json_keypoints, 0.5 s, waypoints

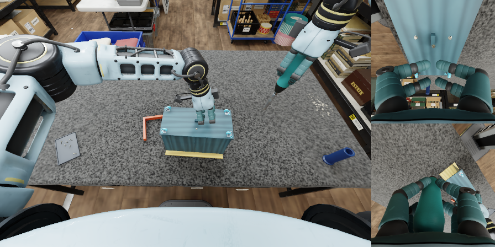R 455 -285 1158, 2 0 -100, -71 70 -2, 6, tips 22 -11 128, 19 12 129, -19 4 126, -19 -8 127. L 437 -87 989, -3 -31 -95, 100 -7 -1, 7, tips 19 12 109, 19 -11 109, -19 -12 109, -19 11 109. Base. Head 0 58. Camera 124 -2 1439, 53 0 -85, 0 -100 0
{"right": {"points": [452.2, -284.6, 1278.3, 464.4, -294.3, 1158.6, 445.6, -275.8, 1158.1], "thumb": [22.4, -11.0, 128.1], "index": [18.6, 11.6, 128.8], "middle": [-18.6, 4.0, 126.0], "ring": [-18.6, -8.4, 127.3]}, "left": {"points": [440.6, -49.1, 1102.6, 450.6, -87.6, 988.5, 423.5, -85.7, 988.7], "thumb": [18.6, 11.9, 109.2], "index": [18.6, -11.5, 109.0], "middle": [-18.6, -11.5, 109.2], "ring": [-18.6, 11.4, 109.4]}, "base": [0.0, 0.0, 0.000], "head": [0.001, 1.013]}

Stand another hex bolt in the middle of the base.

{"right": {"points": [451.9, -284.6, 1279.5, 462.0, -292.0, 1159.7, 447.7, -278.0, 1159.3], "thumb": [18.4, 8.1, 117.8], "index": [18.6, -20.3, 107.3], "middle": [-18.6, -19.8, 109.2], "ring": [-18.6, 18.3, 109.1]}, "left": {"points": [438.2, -76.3, 1108.6, 449.9, -94.4, 989.7, 422.3, -92.5, 989.9], "thumb": [18.6, 11.2, 109.1], "index": [18.6, -11.6, 108.9], "middle": [-18.6, -11.6, 109.1], "ring": [-18.6, 12.1, 109.4]}}
